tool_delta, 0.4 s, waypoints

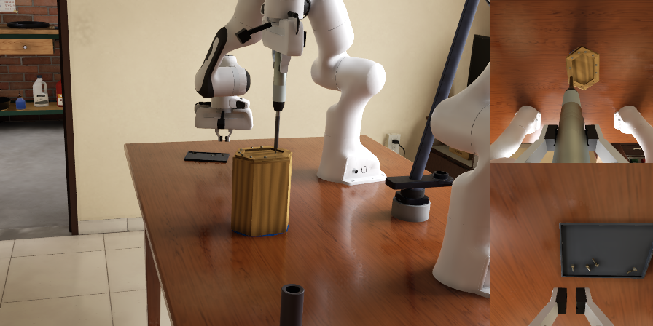R -56 558 2124, 1 100 -6, -100 2 7, 10. L 89 205 1458, -2 100 0, -25 0 97, 31. Camera 626, 1 29 96, 100 -3 0

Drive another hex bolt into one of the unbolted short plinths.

R488502537498493502500 L500500499500499500490
